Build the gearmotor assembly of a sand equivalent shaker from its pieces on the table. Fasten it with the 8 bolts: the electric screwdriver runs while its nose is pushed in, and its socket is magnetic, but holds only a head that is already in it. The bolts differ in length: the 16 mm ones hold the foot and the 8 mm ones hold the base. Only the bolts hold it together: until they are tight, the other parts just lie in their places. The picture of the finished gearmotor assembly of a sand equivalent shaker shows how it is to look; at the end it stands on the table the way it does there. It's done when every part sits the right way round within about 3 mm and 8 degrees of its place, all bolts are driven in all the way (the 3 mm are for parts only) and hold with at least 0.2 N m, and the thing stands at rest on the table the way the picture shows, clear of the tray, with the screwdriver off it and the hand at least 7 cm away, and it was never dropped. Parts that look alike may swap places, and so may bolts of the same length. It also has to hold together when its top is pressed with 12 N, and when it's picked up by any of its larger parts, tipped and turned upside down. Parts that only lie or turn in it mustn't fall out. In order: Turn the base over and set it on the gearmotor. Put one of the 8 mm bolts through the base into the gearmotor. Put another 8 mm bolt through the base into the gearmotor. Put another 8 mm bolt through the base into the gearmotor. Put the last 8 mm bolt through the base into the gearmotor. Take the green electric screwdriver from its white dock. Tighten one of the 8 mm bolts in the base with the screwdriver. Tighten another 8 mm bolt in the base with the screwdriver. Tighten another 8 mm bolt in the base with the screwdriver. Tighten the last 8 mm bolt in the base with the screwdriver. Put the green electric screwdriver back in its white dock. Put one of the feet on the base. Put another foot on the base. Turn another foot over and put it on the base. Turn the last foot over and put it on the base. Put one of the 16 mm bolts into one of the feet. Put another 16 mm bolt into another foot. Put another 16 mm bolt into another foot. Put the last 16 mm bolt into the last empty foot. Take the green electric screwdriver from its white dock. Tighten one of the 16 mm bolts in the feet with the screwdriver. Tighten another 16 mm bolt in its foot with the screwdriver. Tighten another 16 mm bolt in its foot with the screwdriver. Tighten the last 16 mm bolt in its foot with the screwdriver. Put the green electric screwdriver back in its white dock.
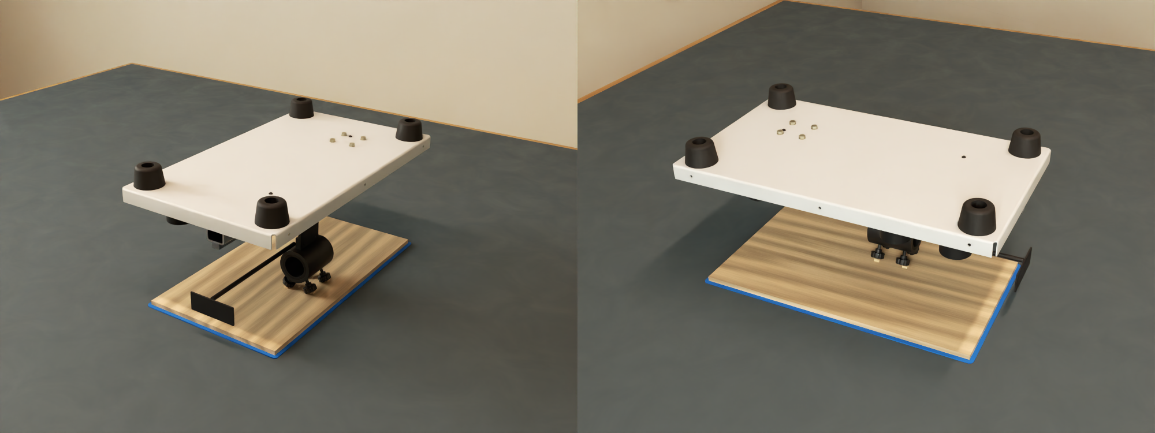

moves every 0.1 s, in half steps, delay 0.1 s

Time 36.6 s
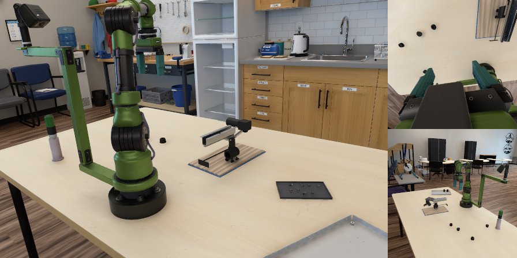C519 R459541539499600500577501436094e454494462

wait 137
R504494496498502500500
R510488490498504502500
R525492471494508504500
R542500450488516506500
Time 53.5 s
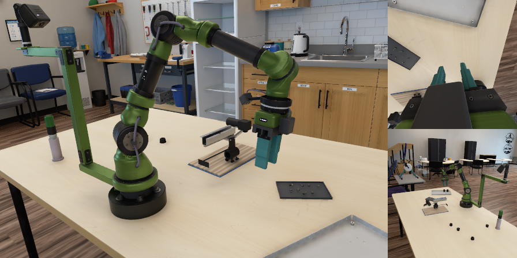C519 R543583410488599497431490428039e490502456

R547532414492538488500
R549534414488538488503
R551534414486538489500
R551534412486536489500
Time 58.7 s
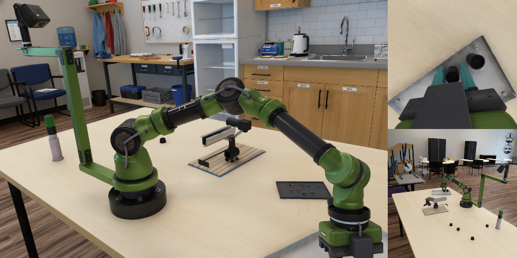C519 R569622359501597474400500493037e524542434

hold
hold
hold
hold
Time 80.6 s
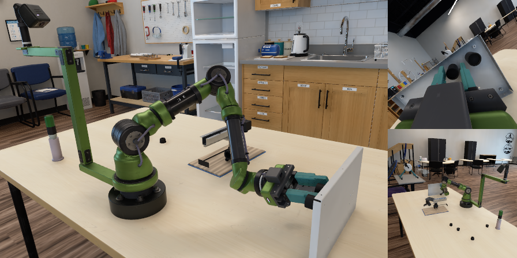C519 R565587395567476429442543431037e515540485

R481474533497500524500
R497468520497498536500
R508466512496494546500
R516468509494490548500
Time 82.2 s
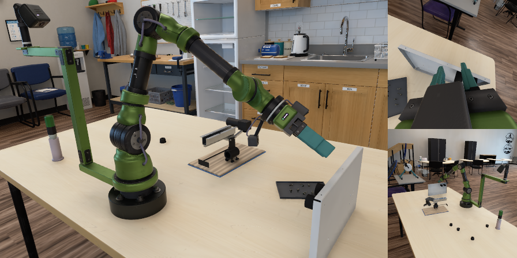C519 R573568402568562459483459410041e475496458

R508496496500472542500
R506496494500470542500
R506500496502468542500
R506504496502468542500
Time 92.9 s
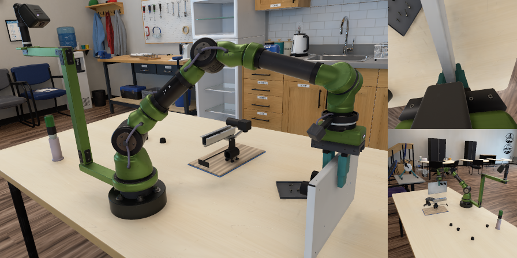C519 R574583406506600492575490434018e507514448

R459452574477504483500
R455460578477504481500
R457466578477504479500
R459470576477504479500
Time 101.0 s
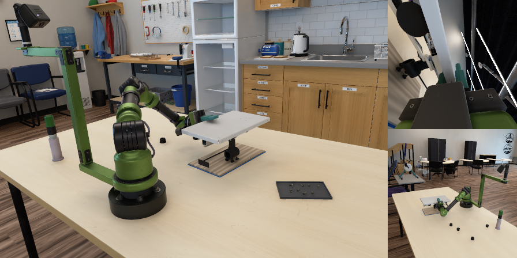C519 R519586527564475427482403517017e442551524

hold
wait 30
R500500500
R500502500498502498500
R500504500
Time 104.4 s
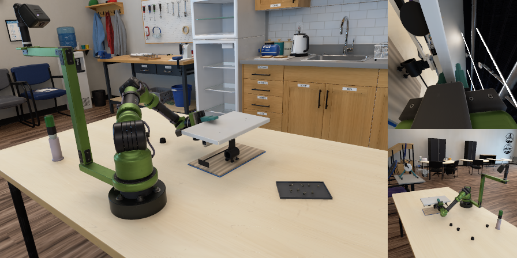C519 R519587527564475427482403518017e442552524

R502504498
hold
R500502500
R500500502
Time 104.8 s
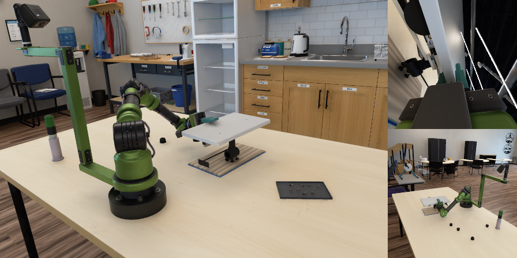C519 R519588527563474427482403518017e442553524

R500500504
R498500502
R498500500
R498500498
R502500498
R504500498
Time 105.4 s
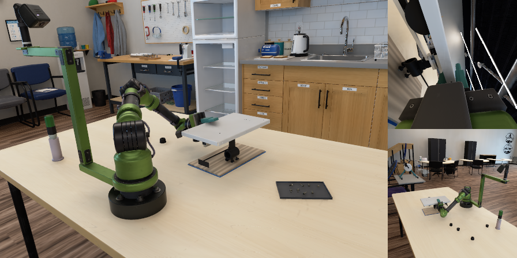C519 R519588527564474427482403519017e442553524

R504500500
hold
R502498500
hold
hold
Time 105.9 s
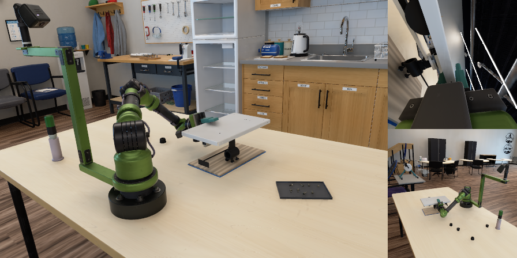C519 R519588527564474427482403518017e442553524

R500500500
hold
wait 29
R500500500502500500526
hold
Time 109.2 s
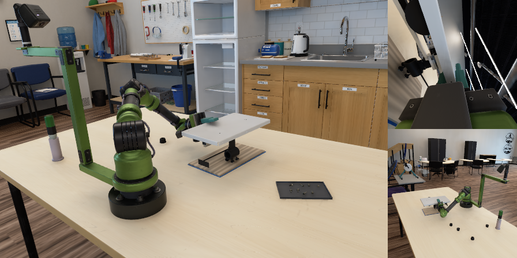C519 R519588527563474427482403519017e442553524

hold
hold
hold
hold
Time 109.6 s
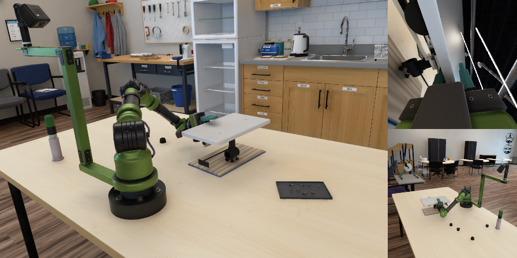C519 R519588527563474427482403518043e442553524

hold
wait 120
R496502506500500502500
R490506512502498506500
R477512527508494510500
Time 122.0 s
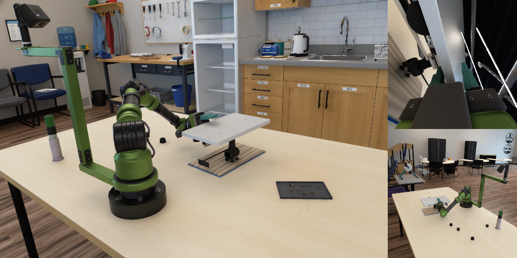C519 R518589528564476427484403517043e442553524

R460516546515492513500
R448510556517494517500
R446498556517496517500
R458478544517496519504
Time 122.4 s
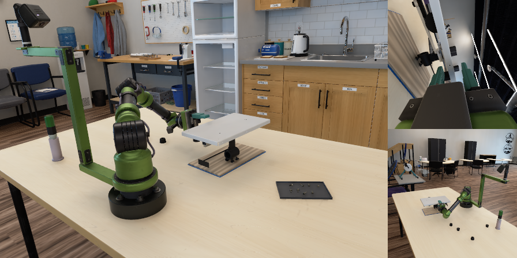C519 R507591539570493429495400505043e438551523

R479452525515494521500
R504434502515494529510e515400463
R525430479519492537500
R543434462524490543516
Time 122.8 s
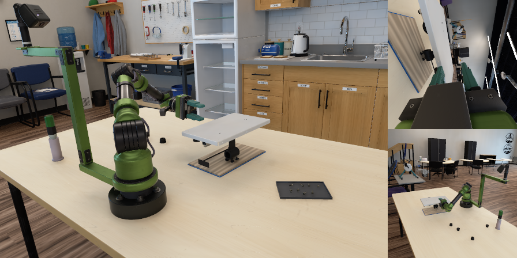C519 R507578540572518433517402492053e440531515

R552446452526488545500
R560460444526486543506
R566474440522484541500
R568486435520484541505
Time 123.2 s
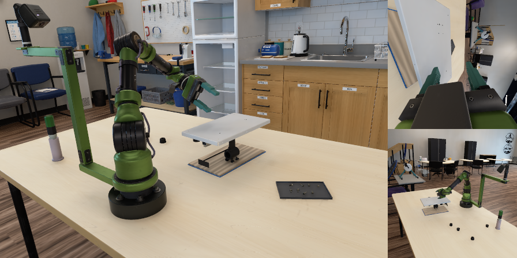C519 R521569528567553447550416479065e452507494

R570496433519486539500
R570504431517486535506
R568512431517486533500
R566518432515486533506
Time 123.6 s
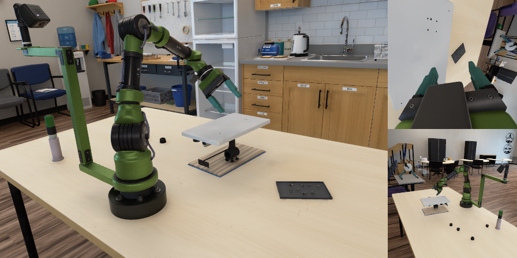C519 R536569513553576463574437475076e461498477

R563522430515486531500
R561526430515486529506
R561530430513486528500
R559532430513486528505
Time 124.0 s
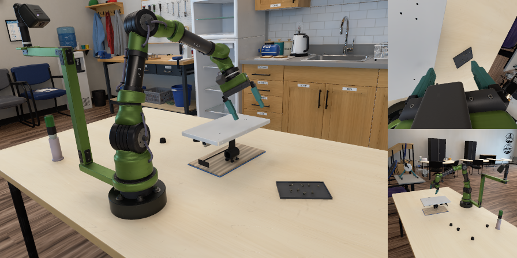C519 R550575498537590477588459478088e467497470

R557536430513484528500
R556540432513484526500
R554544432513484526500
R554546432513484524500
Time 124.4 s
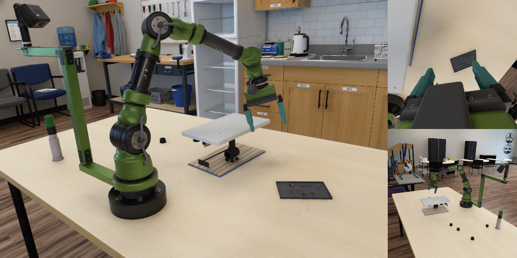C519 R562584483519598490597480486093e480500469

R551550430511484524500
R550554432511484524500
R548558434513486522500
R542560440513486520500
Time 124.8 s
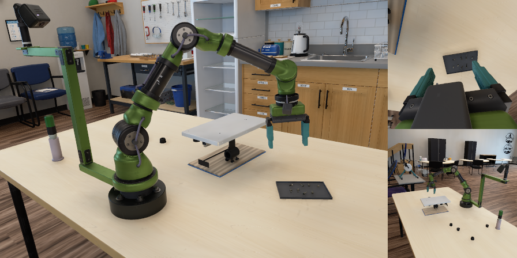C519 R574596468502600501600498496093e499510465

R536564447511488518500
R527558459506490512500
R513544477502494506500
R506526492
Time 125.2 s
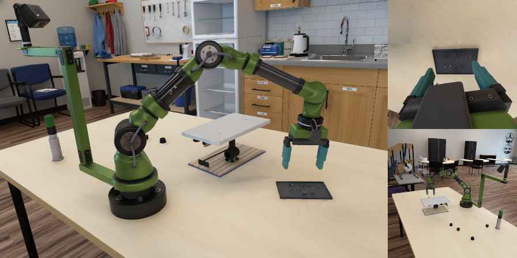C519 R579608459491599506600508503093e512521460

R502510500500500500500
hold
R500500500
hold
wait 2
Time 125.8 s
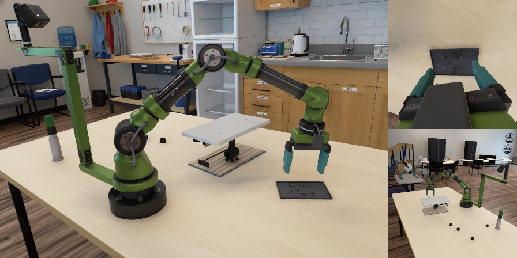C519 R579610459491599506600508503093e513521460

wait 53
R496494498494502502500
R492488496484506505494
R490488492470510507500
R484492491456514508477
R482498489450514508500
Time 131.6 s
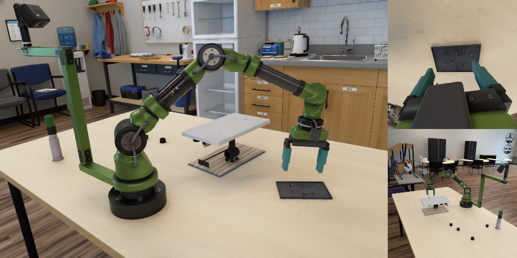C519 R577608458487599491599513496093e512523468

R482500489448514508468
R482504489448512506500
R482508491446508504480
R484512493446508504500
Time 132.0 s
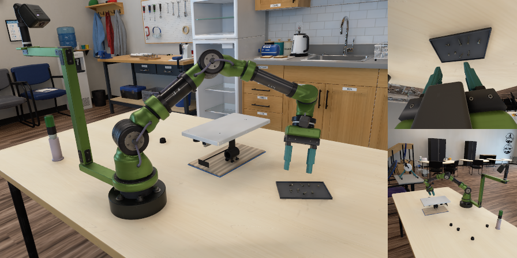C519 R573609455480587455597513481048e512530481

R486512495446506504487e504570564
R488516492446506504500
R490518494446504502500
R494522496454504502500
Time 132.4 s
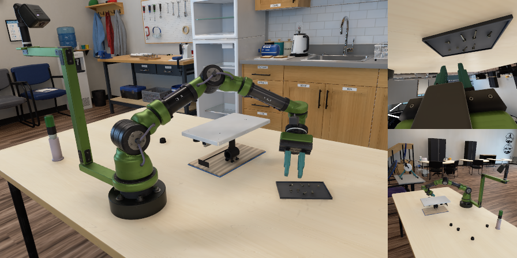C519 R570612453475561425596506472028e513547493

R496526500464502501500
R498524498480500501500
R500518500492500500500
R502510500
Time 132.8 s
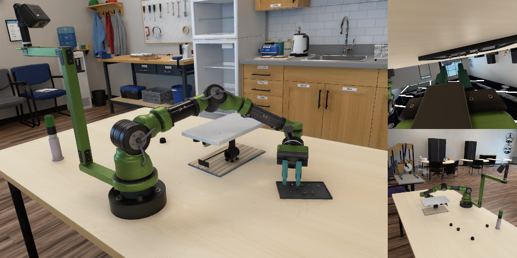C519 R569617453474543413596500471028e514559496

hold
hold
hold
hold
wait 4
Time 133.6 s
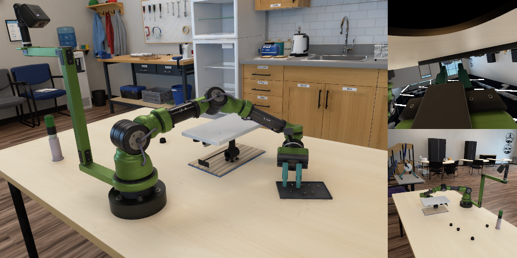C519 R570618453473542413596500471028e514559496

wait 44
R500500500500500500497
hold
hold
hold
R500500500500500500497
hold
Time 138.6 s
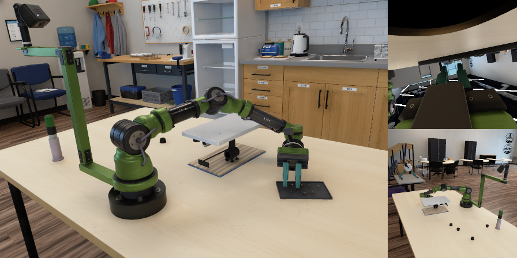C519 R570618453473542413596500471022e514559496

R500500500500500500497
hold
R500500500500500500497
hold
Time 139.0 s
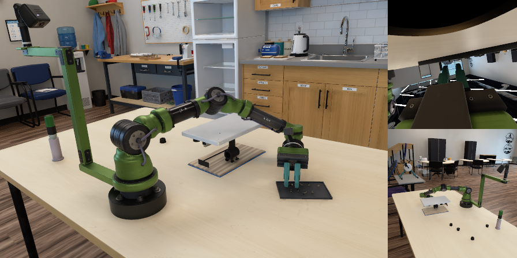C519 R570618453473542413596500471016e514559496

R500500500500500500497
hold
R500502500
R500506500
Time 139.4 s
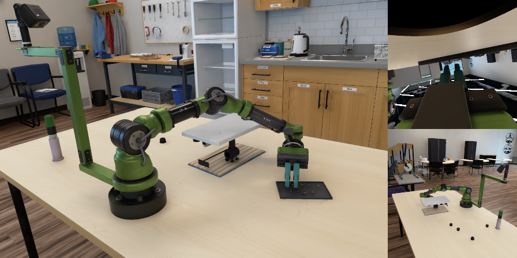C519 R570618453473542413596500471013e514559496

R500510500500498500500
R500512500
R498512500500500500503
R500510500
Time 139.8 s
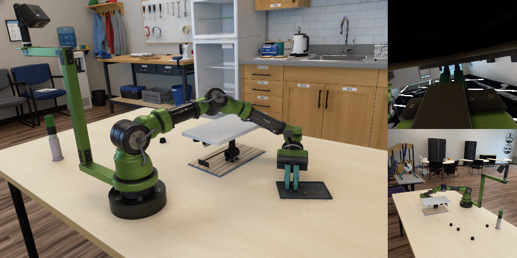C519 R569620453474542413596500471013e514561496

R500508500
R500504500502500500497
R500502500
hold
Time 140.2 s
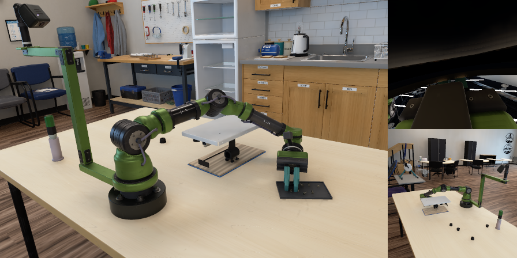C519 R570621453474543413596500471016e515561496

hold
R500502500500500500497
hold
R500502500500500500497
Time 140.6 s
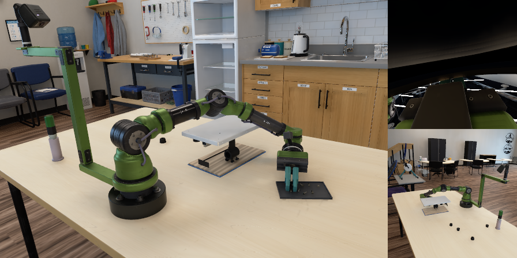C519 R570621453474542413596500471010e515561496

hold
hold
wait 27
R500492500
R498480504
